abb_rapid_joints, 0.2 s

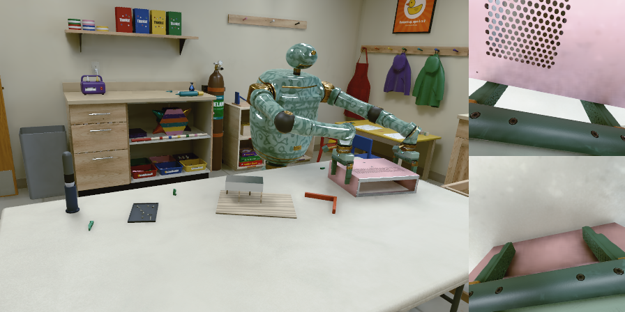R joints 88 21 -94 91 -132 98 152, 501 -65 53, 0 1 -100, -93 36 0, 110. L joints 80 29 -72 60 104 -105 -49, 623 250 52, 0 0 -100, -93 36 0, 110. Torso joints 261. Base. Camera 1436 -1350 600, -77 56 -30, 58 82 4
T_ROB_R: MoveAbsJ [87.7,21.1,-93.7,90.9,-132.4,98.1,152.5], vmax, fine, tool0;
T_ROB_R: g_MoveTo 110.0;
T_ROB_L: MoveAbsJ [79.8,28.6,-72.0,60.3,103.7,-105.4,-48.6], vmax, fine, tool0;
T_ROB_L: g_MoveTo 109.8;
Set_torso [261.2];
Set_base [0.0,0.0,0.0];

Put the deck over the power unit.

T_ROB_R: MoveAbsJ [87.2,20.8,-93.8,90.5,-132.7,97.6,152.7], vmax, fine, tool0;
T_ROB_L: MoveAbsJ [79.5,28.5,-72.0,60.5,103.4,-105.1,-48.5], vmax, fine, tool0;
Set_base [0.0,0.1,0.0];
